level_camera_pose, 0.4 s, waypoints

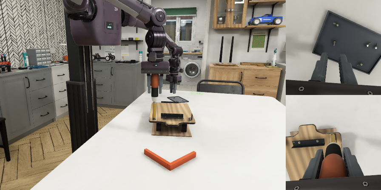R 51 192 834, 0 100 0, -100 0 9, 34. L 218 339 1435, 0 100 0, 62 0 -79, 20. Base. Camera 395, 0 25 97, 100 -1 0
R513548459500600500400500509034 L554585609500600500562500421020 B500500500

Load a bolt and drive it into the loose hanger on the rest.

R512547458500600500400500509000 B500499500
